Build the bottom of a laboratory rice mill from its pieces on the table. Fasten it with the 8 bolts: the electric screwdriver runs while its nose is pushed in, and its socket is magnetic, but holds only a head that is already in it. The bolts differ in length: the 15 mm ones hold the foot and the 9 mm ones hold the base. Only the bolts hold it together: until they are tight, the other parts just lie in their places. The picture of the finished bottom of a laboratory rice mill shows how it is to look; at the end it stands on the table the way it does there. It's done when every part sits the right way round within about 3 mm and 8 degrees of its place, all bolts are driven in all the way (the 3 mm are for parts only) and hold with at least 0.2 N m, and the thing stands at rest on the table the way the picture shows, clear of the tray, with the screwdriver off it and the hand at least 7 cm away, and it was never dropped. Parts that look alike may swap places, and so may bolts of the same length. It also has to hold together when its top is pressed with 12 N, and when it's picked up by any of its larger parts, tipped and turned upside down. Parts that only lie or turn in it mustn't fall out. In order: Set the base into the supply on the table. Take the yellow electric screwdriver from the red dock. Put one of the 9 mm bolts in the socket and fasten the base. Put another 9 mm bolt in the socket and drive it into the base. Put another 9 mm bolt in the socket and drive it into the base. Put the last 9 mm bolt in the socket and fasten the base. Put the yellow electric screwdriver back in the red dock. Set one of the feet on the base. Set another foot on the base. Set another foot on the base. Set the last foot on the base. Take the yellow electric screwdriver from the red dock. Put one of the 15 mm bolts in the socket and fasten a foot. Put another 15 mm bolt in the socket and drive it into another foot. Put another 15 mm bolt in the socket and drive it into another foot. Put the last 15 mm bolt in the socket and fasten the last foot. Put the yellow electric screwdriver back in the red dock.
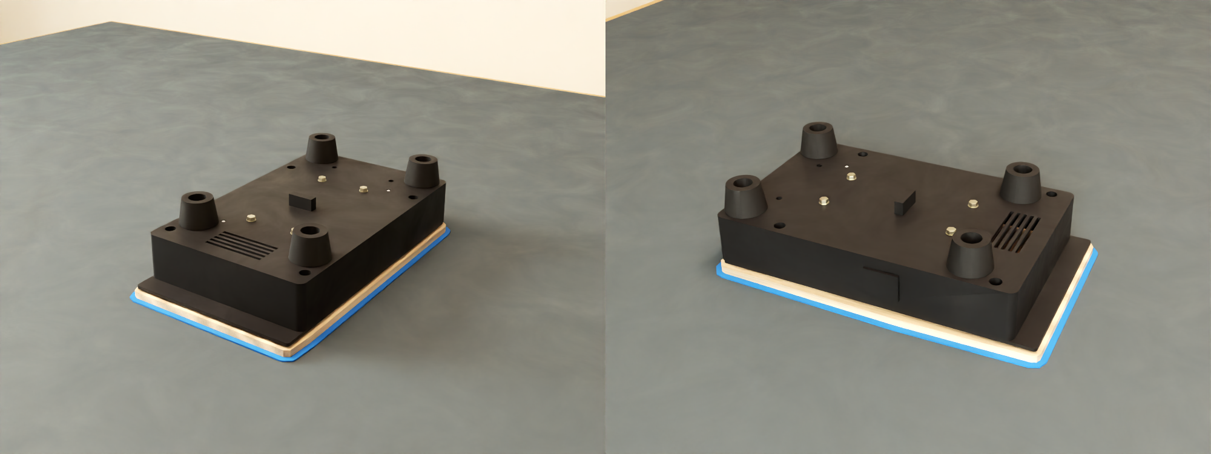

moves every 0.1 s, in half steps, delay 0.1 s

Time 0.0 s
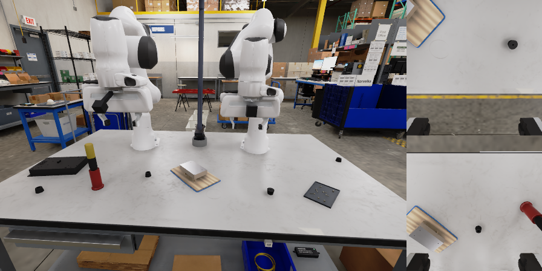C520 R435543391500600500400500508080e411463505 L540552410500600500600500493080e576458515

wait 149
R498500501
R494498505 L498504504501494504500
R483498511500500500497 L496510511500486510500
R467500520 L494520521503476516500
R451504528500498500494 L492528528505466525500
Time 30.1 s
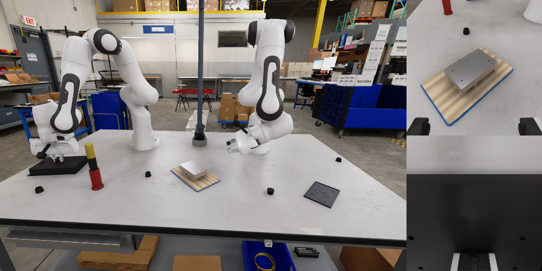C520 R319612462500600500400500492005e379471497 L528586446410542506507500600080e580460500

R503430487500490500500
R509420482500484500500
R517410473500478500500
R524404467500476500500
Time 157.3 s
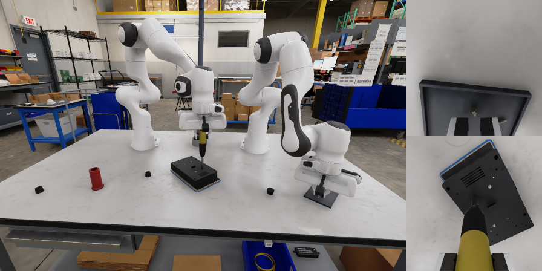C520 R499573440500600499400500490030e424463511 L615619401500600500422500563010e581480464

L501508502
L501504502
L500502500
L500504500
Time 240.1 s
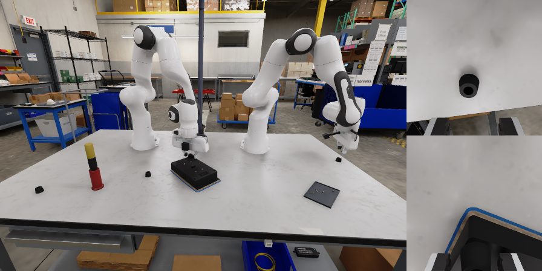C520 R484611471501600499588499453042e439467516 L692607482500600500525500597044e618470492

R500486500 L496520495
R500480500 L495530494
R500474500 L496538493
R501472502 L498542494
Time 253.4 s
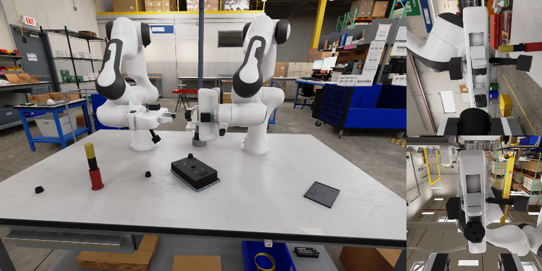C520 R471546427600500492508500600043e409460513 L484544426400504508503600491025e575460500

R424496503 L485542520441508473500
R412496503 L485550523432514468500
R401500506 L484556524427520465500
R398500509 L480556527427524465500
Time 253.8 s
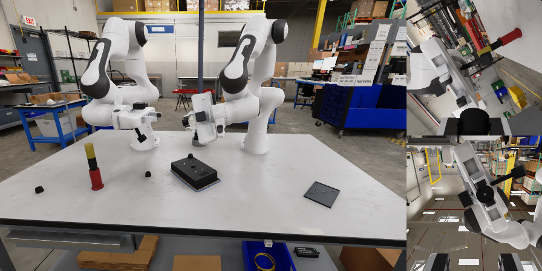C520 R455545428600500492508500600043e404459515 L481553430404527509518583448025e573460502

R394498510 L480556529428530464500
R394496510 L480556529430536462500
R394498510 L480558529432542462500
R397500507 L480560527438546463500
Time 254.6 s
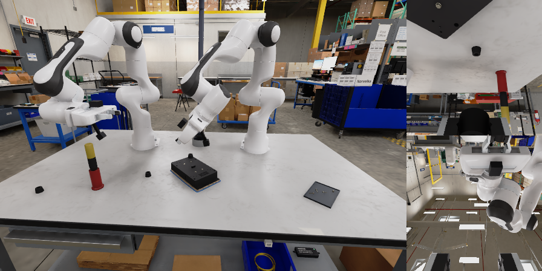C520 R412544431600501491509500600043e400461511 L473578442438578508482497402025e565463498

R401496506 L482554531457566463500
R407494504 L481556534462568464500
R422496503e500532438 L483558532468572464500
R437498503 L486560533473574465500
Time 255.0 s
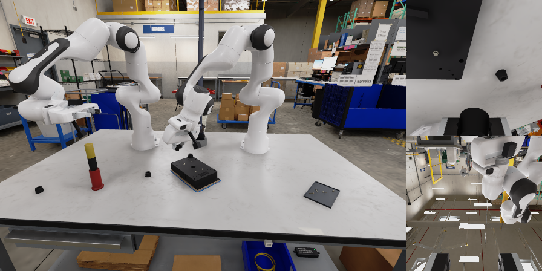C520 R392542433600501491509500600043e401465499 L469589448465594507434481427025e558466494

R459500503 L487556531481572464500
R473500502 L486550530486568465500
R490500500 L488540523491560471500
L491534518496548477500
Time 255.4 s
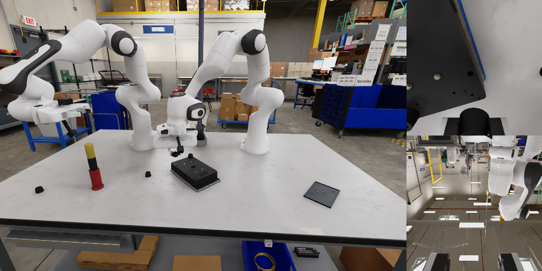C520 R383542433600501492508500600043e400469492 L466601454494600505404496473025e548472491

R500500500 L495524509498532486500
L497516505500520490500
hold
hold
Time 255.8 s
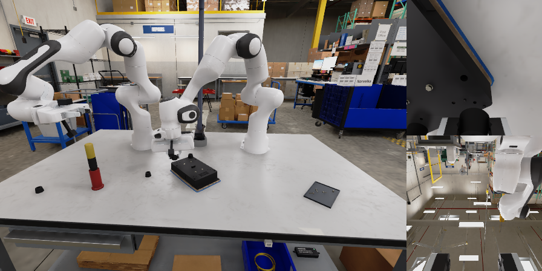C520 R383542433600500492508500600043e400469491 L465605456506600504400506495025e543476490

hold
L500500500500500500500
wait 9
L500504500
L500508500
L500512500
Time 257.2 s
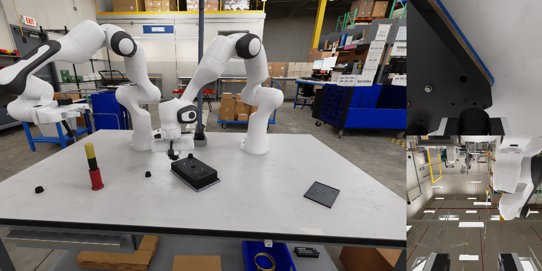C520 R383542433600500492508500600043e400469491 L465606456506600504400506495025e543476489

L500514500
L500514500
L500512500
L500508500
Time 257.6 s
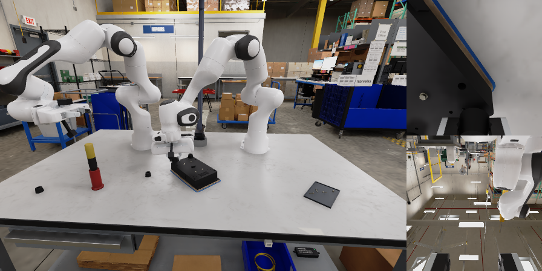C520 R383542433600500492508500600043e400469491 L465609456506600504400506495025e541477488

L500506500
L500506500
L501506502
L501506502
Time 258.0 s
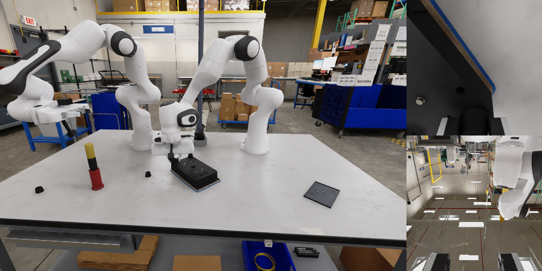C520 R383542433600500492508500600043e400469491 L465610456505600504400506495025e541478488

L501508502
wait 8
L504506502
L505504503
L504504505
hold
L498504504
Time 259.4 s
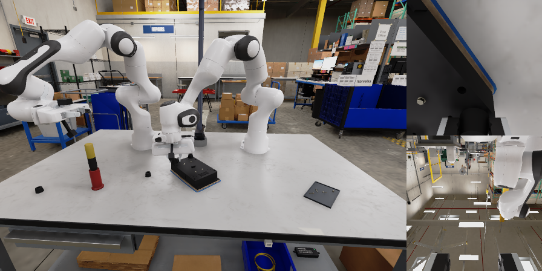C520 R383542433600500492508500600043e400469491 L466610456505600504400506495025e541478488

L498504501
L497504500
L499504498
L500500497
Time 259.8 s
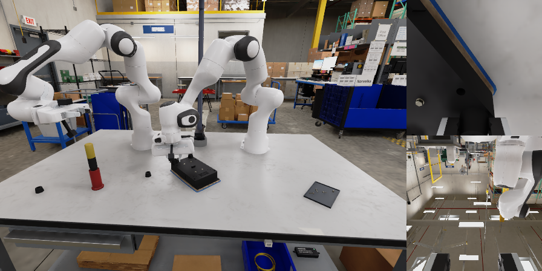C520 R383542433600500492508500600043e400469491 L465610456506600504400506495025e541478488

L502500496
L503500497
L503500500
L501502502
L500502500
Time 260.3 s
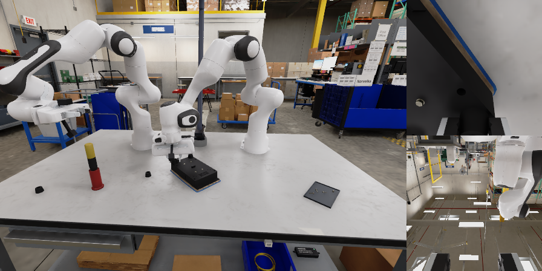C520 R383542433600500492508500600043e400469491 L466610456505600504400506495025e541478488

hold
hold
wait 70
L500502500500500500517
hold
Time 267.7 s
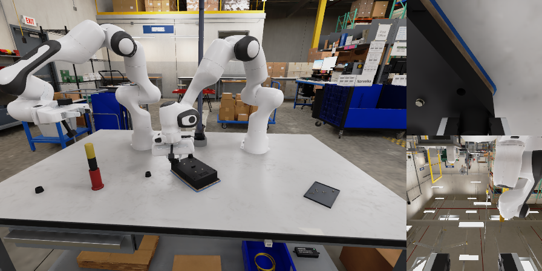C520 R383542433600500492508500600043e400469491 L465610456505600504400506495025e541478488

hold
hold
L500500500
R496500501500500503500 L500496500
R490502500500500510500 L499488498
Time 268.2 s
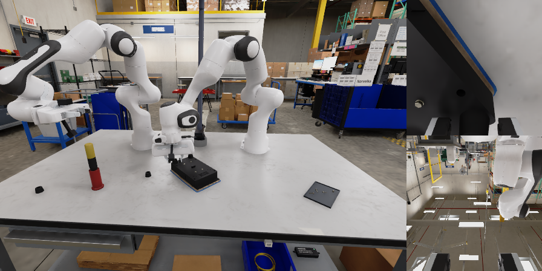C520 R383542433600501492508500600043e400469491 L466611456505600504400506495042e541478487

R482508500501500520500 L497476500
R472514497501500533500 L498468501
R462520495500500544500e513484525 L500468503
R455524493501498554500 L501474502
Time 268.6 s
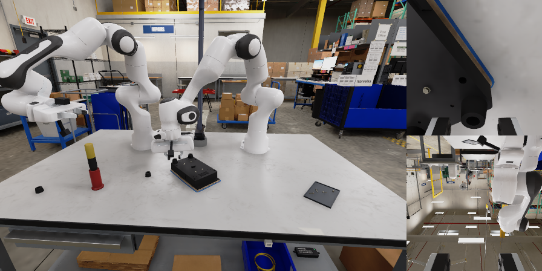C520 R378545433598518492508501600043e400468494 L465605457505600504400506495042e542476489

R454530491502498558500 L500484500
R454532489502498558500e521482535 L500492500
R456536487502498558500
R457540486503498560500e543494514
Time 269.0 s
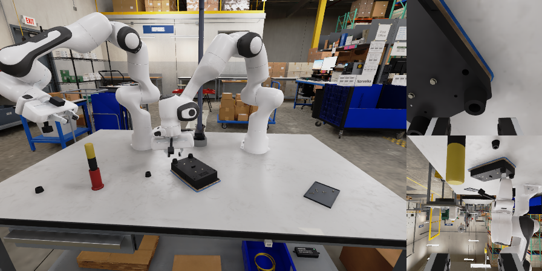C520 R369551431583555494506503600043e403465500 L465602457505600504400506495042e544475490

R456542487501498561500
R458544483501498561500
R456542485502498558500
R459540485503496560500e587532470
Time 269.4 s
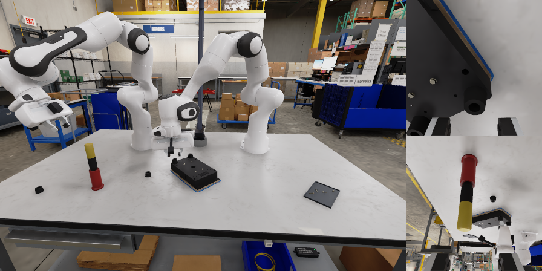C520 R359559428554584495503503600043e413465501 L465602457506600504400506495042e544474490

R459538485503496560500
R463540484503498557500
R462542485503498547500
R463546487502496537500
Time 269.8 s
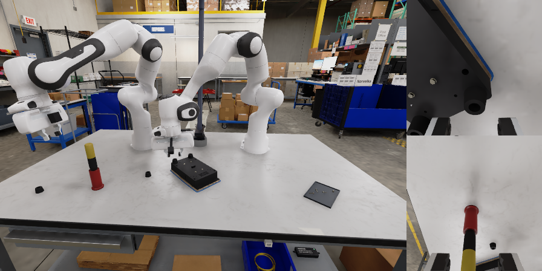C520 R351567425517599498500502600043e429472495 L465602457505600504400506495042e544474490

R463546487502496527500
R466544484501498517500
R469544484499498508500
R470544486500498503500
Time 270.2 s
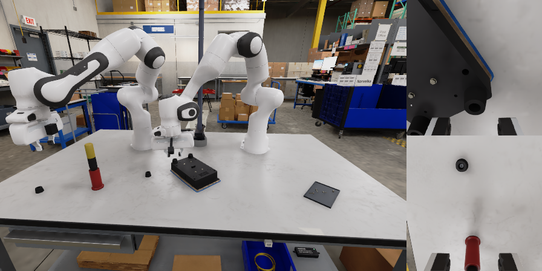C520 R343576422501600500497500600043e433478487 L465602457505600504400506495042e544474490

R471544487500496500500
R473544489e479528463
R471546490498498501500
R473548489498498501500
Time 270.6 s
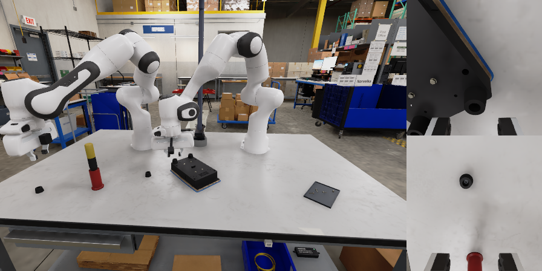C520 R337586419500600500495500600043e428483479 L465602457505600504400506495042e544474490

R474548488498496501500
R479548487
R480550488500498500500
R481550490500498500500
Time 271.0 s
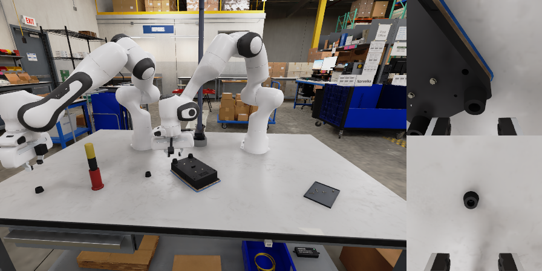C520 R332595416500600500493500600043e423489472 L465602457505600504400506495042e544474490

R484548490500496500500
R486540493
R492530496e493520485
R497520500
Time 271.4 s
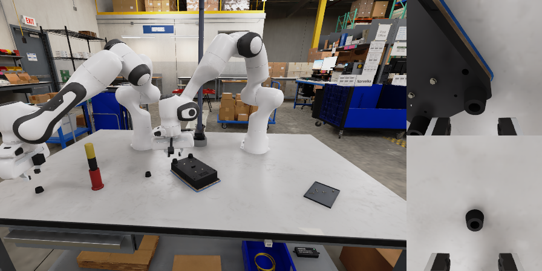C520 R329605415500600500491500600043e419495466 L465602457505600504400506495042e544474490

R500510500
R500504500
hold
R500500500500498500500
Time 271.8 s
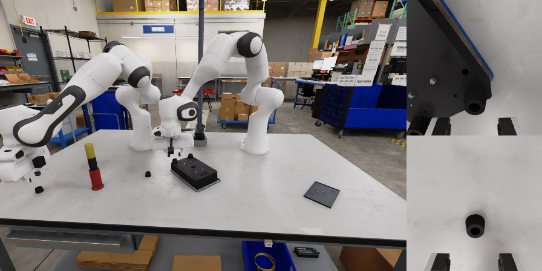C520 R329607415500600500491500600043e419497465 L465602457505600504400506495042e544474490

R500500500
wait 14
R500502500
R500506500
R501514502
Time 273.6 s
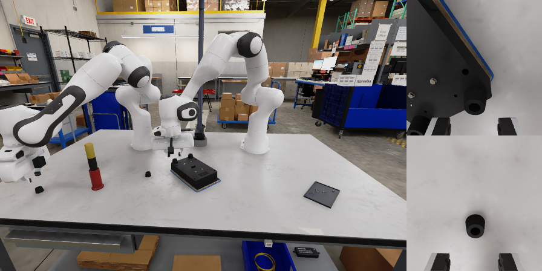C520 R329607414500600500490500599043e418497465 L465602457505600504400506495042e544474490

R504524502
R504534502
R504542502
R507544502
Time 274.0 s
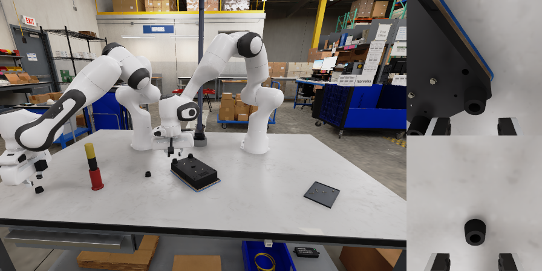C520 R329612415500600500490500599043e418500464 L465602457505600504400506495042e544474490

R505538503e501522489
R501528502
R500518500
R500510500
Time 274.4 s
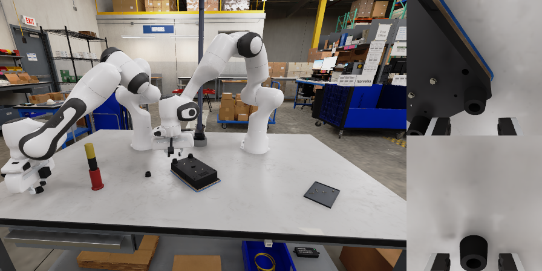C520 R330620415500600500490500599043e417504461 L465602457505600504400506495042e544474490

hold
R500500500
hold
hold
R500500500
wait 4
R500500500500500500460
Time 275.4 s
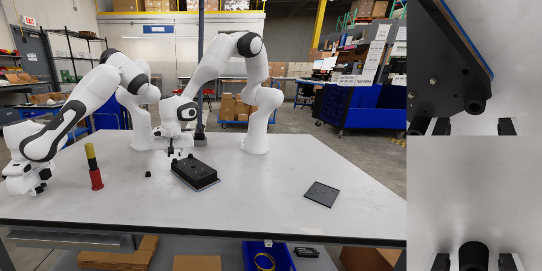C520 R330621415500600500490500599043e417505461 L465602457505600504400506495042e544474490

R500500500500500500460
R500500500500500500461
hold
hold
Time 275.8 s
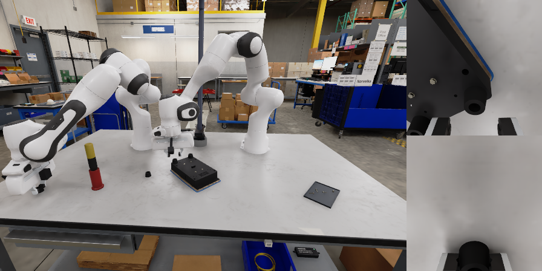C520 R330621415500600500490500599025e417505461 L465602457505600504400506495042e544474490

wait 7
R500496500
R500488500
R502482499
R499480498
R499482498
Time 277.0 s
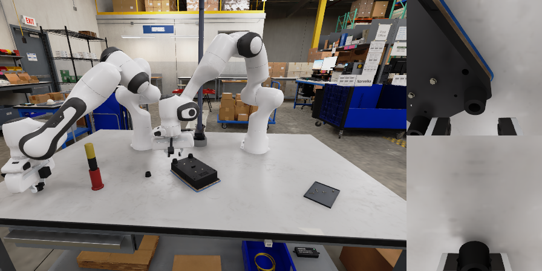C520 R330618415500600500490500599025e417503462 L465602457505600504400506495042e544474490

R498484501
R500488500
hold
R500500500
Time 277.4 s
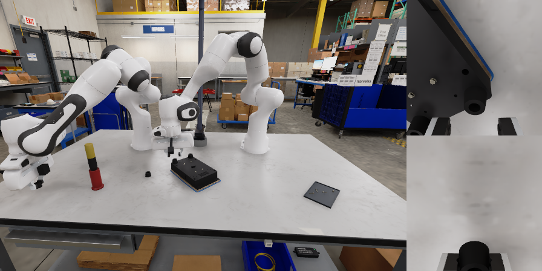C520 R330615415500600500490500599025e418501463 L465602457505600504400506495042e544474490

hold
hold
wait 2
Re493492504
Re466470512
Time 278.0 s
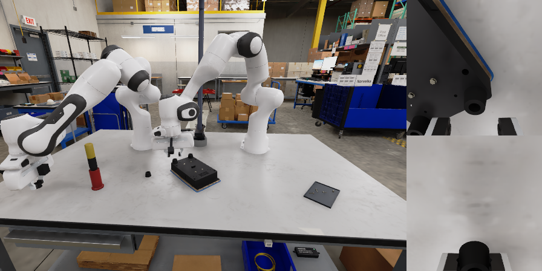C520 R330616415500600500490500599025e418501463 L465602457505600504400506495042e544474490

R498500501e441452520
Re431448526
Re431454529
Re432460531
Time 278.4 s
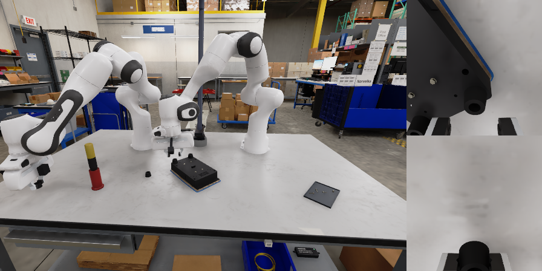C520 R330616415500600501490499599025e408494466 L465602457505600504400506495042e544474490

R500498500e435466531
Re437472531
Re439476530
Re440480531
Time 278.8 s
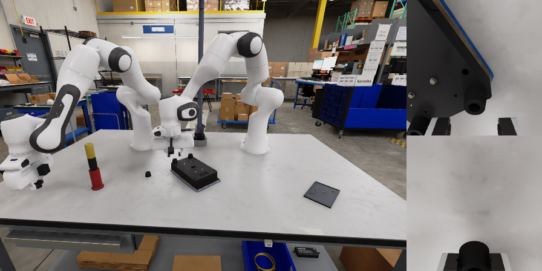C520 R330616415499600501490499599025e394487472 L465602457505600504400506495042e544474490

Re442484530
Re443488532
Re446492532
hold
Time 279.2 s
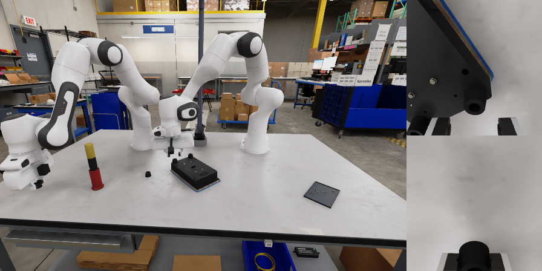C520 R330615415499600500490499599025e383483479 L465602457505600504400506495042e544474490

Re481498511
hold
R498500501 L500500500
hold
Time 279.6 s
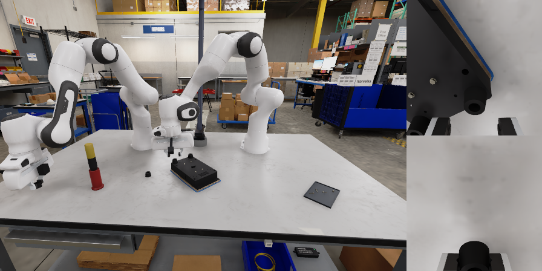C520 R330615415500600500490500599025e378483482 L465602457505600504400506495042e544474490

hold
hold
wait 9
R501494502499500498500 L502498499500496500500
R504486502499498496500 L502494499500490503500
